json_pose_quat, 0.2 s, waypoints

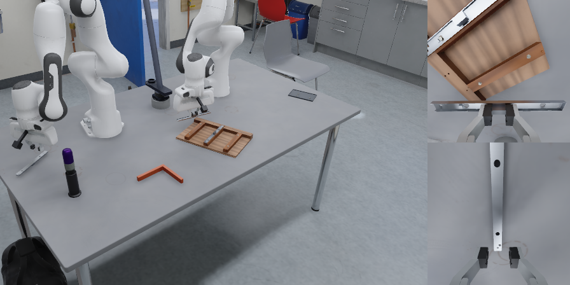R 97 -697 61, 0 -1 -100, -86 -52 0, 28. L 316 -30 95, 0 0 -100, -19 -98 0, 17. Camera 1582 -1088 986, -61 58 -54, 67 74 4
{"right": {"position": [0.097, -0.697, 0.061], "rotation": [0.002, 0.871, -0.491, 0.002], "gripper": 0.028}, "left": {"position": [0.316, -0.030, 0.095], "rotation": [0.000, 0.996, -0.094, 0.003], "gripper": 0.017}}

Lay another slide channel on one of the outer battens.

{"right": {"position": [0.098, -0.697, 0.061], "rotation": [0.001, 0.871, -0.491, 0.004]}, "left": {"position": [0.330, -0.032, 0.093], "rotation": [0.004, 0.997, 0.071, 0.003], "gripper": 0.000}}
